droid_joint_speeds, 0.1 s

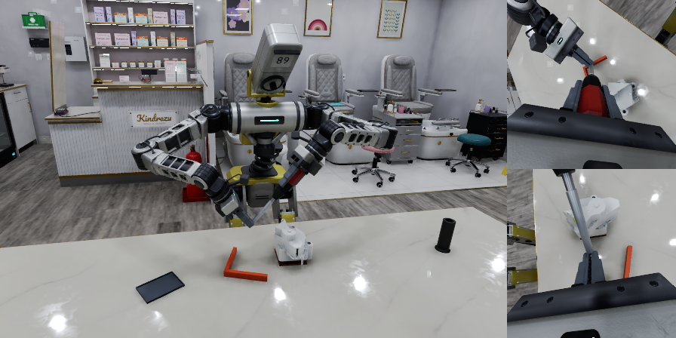R joints 61 54 -68 101 -77 65 -53, 442 -136 140, 0 62 -78, 100 0 0, 3. L joints 83 32 -76 100 -78 64 95, 442 -23 260, 1 -64 -77, -50 66 -56, 33. Torso joints 398. Base. Camera 1329 -301 645, -92 18 -34, 19 98 1

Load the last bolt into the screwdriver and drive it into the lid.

[0.01, -0.01, -0.02, 0.01, -0.03, 0.00, 0.02, 1.00, 0.00, 0.00, 0.00, 0.00, 0.00, 0.00, 0.00, 0.79, 0.000, 0.000, 0.000, 0.00]
